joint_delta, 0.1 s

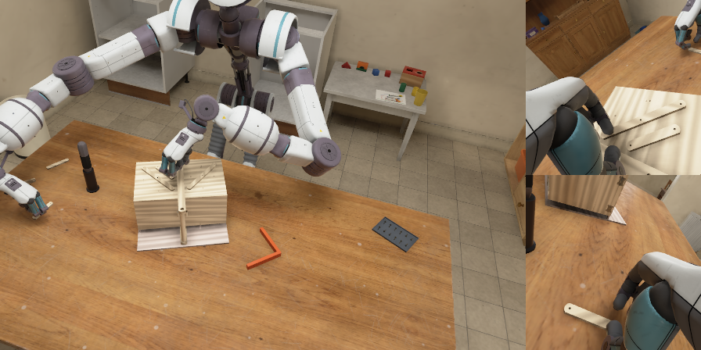R joints 95 41 -78 37 121 -81 -93, 827 -453 27, -9 3 -100, 15 99 2, 8, tips 24 38 133, 26 78 135, 9 54 93. L joints 77 35 -56 127 39 -91 57, 619 2 202, -3 -9 -100, -96 27 1, 8, tips 24 -38 133, 26 -79 136, 9 -54 93. Torso joints 446. Base. Camera 1588 532 1150, -74 -17 -65, -29 95 8

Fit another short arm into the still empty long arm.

R476528513550509523511501t500500500i500500500m500500500 L500500500499500500500499t500500499i500500500m500500500 B500500500
